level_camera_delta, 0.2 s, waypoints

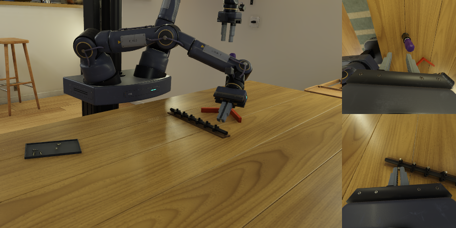R 196 353 1102, -38 65 -66, -87 0 50, 6. L 267 115 1566, -1 100 0, 59 1 -81, 38. Base. Camera 397, 1 30 95, 100 -5 0

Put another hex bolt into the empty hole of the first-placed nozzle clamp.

R498500496500500500494 L500500500501501499500 B500501500
